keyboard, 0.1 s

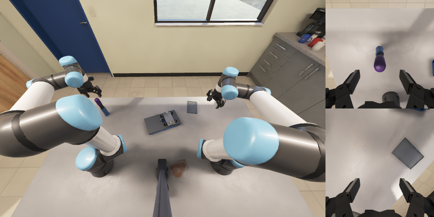R 390 655 542, -1 100 0, -51 0 86, 85. L -525 606 574, 1 100 0, 100 -1 1, 85. Camera 1616, 0 80 60, 100 0 0

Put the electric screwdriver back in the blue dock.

L> r3
